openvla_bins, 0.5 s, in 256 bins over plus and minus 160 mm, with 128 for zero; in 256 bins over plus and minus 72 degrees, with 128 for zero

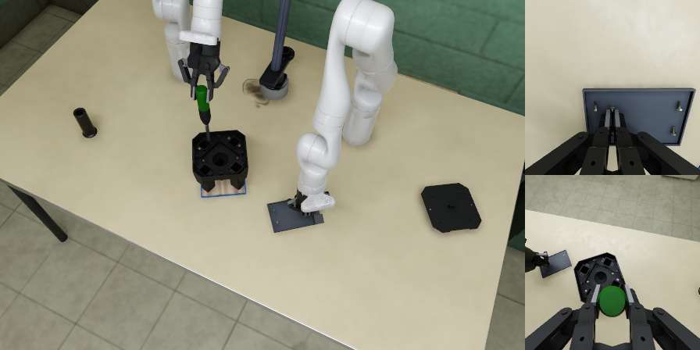R -158 -218 1190, -13 88 46, -97 -20 12, 31. L 131 103 1342, -1 52 85, -98 18 -12, 3. Camera 1987, 1 -52 -85

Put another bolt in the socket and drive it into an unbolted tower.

128 122 118 128 128 128 0 128 128 128 128 128 128 0
